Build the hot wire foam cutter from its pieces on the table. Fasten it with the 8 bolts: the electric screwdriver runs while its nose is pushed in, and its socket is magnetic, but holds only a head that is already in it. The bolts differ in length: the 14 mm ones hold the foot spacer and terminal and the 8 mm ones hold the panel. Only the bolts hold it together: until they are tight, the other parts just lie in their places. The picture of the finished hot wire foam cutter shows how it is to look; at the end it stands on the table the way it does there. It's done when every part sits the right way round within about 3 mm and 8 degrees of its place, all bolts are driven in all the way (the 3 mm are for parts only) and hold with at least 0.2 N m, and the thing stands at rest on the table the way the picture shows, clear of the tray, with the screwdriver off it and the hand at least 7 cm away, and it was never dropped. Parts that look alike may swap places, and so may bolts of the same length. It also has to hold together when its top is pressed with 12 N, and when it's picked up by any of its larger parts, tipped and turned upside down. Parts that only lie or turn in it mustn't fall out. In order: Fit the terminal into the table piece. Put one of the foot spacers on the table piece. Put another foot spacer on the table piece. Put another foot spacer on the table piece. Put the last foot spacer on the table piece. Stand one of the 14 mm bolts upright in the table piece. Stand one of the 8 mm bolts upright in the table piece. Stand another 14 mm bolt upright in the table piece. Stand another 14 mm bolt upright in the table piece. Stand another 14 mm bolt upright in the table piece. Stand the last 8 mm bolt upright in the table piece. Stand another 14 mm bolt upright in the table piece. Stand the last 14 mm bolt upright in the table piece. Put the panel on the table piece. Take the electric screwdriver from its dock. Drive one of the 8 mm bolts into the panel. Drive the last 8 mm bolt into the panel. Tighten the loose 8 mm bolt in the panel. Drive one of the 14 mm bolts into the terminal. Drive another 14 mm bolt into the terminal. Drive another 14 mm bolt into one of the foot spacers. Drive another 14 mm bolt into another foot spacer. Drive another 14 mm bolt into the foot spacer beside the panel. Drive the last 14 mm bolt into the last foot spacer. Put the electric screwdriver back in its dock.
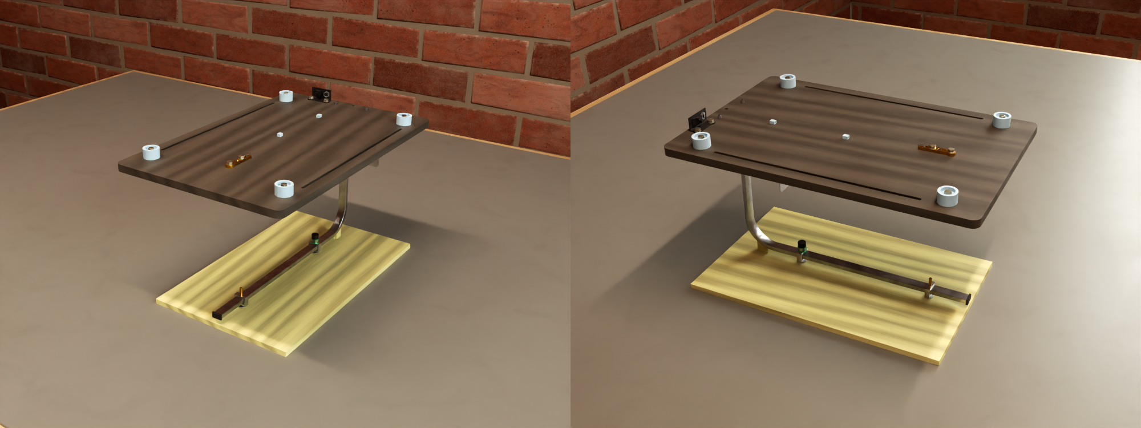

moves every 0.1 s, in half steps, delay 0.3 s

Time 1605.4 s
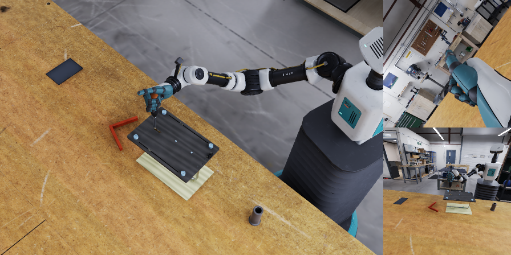C555 R483833504502491400400496498000t555600578i522531565m505528563r489530566l472538571e582868570

hold
R504494500
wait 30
R504496498
hold
R504498498
hold
hold
R504498500
hold
hold
R502496500
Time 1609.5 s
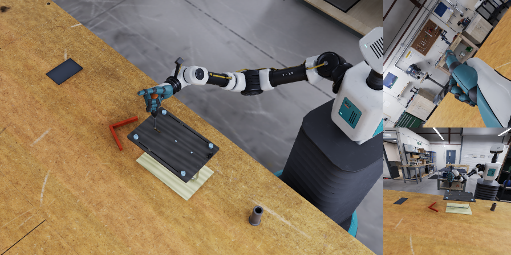C555 R484833504502492400400496498000t555600578i522531565m505529563r489530566l472538571e582868569

hold
R502494498
R504494498
R506494497
hold
R506494499
R506494501
hold
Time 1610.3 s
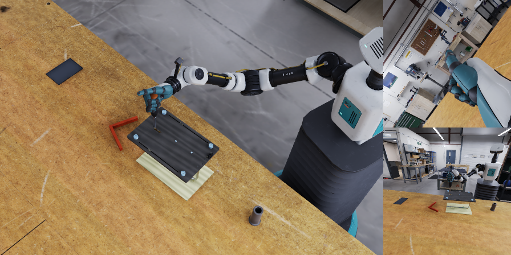C555 R483833503502492400400497498000t555600578i522531565m505529563r489530566l472538571e581868569

R502494502
R502496500
R502496498
hold
hold
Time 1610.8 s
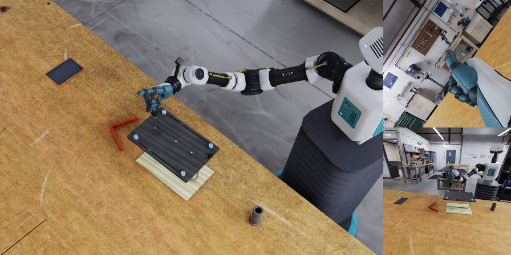C555 R483833504502492400400497498000t555600578i522531565m505528563r489530566l472538571e582868570

hold
hold
hold
hold
hold
hold
